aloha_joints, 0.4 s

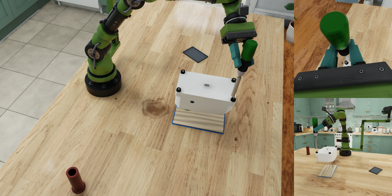R joints 0 29 14 65 -89 88 -124, 567 -89 368, 41 -73 -54, -87 -50 2, 30. Camera 497 -789 904, -22 63 -74, 94 34 0
[-0.003, 0.501, 0.236, 1.136, -1.555, 1.539, -2.162, 0.32]

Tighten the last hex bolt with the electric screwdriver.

[-0.074, 0.549, 0.205, 1.115, -1.627, 1.583, -2.147, 0.00]
